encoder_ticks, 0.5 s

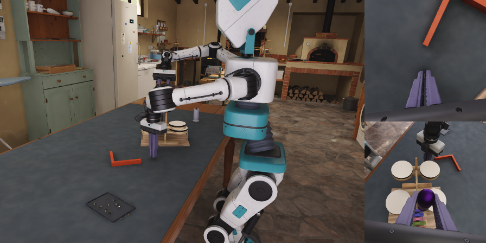R joints 116 38 -123 79 -29 68 100, 509 -118 1003, -13 59 -79, 98 21 0, 35. L joints 81 37 -100 100 80 -77 -46, 446 154 784, -1 0 -100, 93 -36 -1, 6. Torso joints 335. Base. Camera -5 1240 1311, 27 -92 -29, -96 -29 4
3365,2479,651,2951,1714,2825,3186,35,2970,2466,915,3187,2963,1176,1522,6,335,0,0,2048

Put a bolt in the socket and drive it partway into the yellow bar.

3365,2480,651,2950,1714,2826,3186,25,2961,2566,903,3327,2926,1177,1567,6,335,0,0,2048
